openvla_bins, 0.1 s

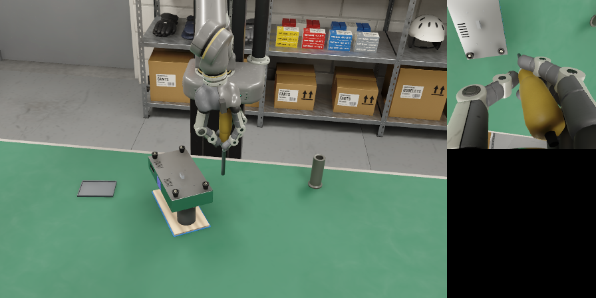R -5 -29 1320, 8 78 62, 96 -22 15, 21, tips 0 -15 175, 30 3 173, 0 30 179, -30 3 173. Base. Camera 1031, 3 -83 -56

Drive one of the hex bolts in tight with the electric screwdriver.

120 132 125 128 128 128 11 128 128 128 128 128 128 128 128 128 128 128 128 128 128 128
